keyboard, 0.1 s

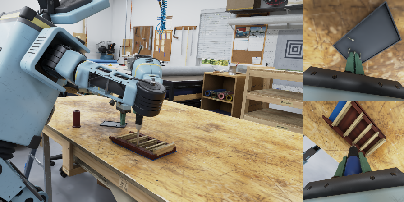R -35 257 1092, 0 100 0, 98 0 22, 32. L -146 431 1484, 0 100 0, -53 0 85, 2. Base. Camera 447, 1 19 98, 100 -6 0

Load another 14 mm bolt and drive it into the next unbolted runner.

R> r1 x32 L> r5 s1 e1
